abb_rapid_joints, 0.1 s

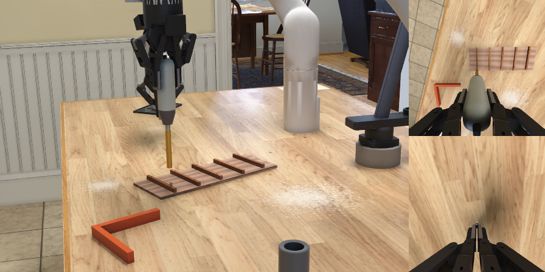R joints -18 33 -25 115 30 40 53, 442 -356 81, -2 -9 -100, 99 -16 0, 2. L joints 25 30 -11 78 6 72 32, 492 61 244, 0 -1 -100, -93 -37 0, 36. Camera 678 1230 450, -21 -94 -27, -97 22 -3
T_ROB_R: MoveAbsJ [-18.0,33.1,-25.2,115.2,30.0,39.5,53.1], vmax, fine, tool0;
T_ROB_R: g_MoveTo 2.1;
T_ROB_L: MoveAbsJ [25.3,30.4,-10.7,78.0,5.5,71.8,31.8], vmax, fine, tool0;
T_ROB_L: g_MoveTo 35.6;

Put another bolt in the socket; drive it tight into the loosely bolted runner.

T_ROB_R: MoveAbsJ [-25.0,34.4,-32.1,116.2,22.7,34.7,58.5], vmax, fine, tool0;
T_ROB_R: g_MoveTo 1.0;
T_ROB_L: MoveAbsJ [26.4,30.4,-9.3,77.2,4.8,72.6,26.2], vmax, fine, tool0;
T_ROB_L: g_MoveTo 25.8;
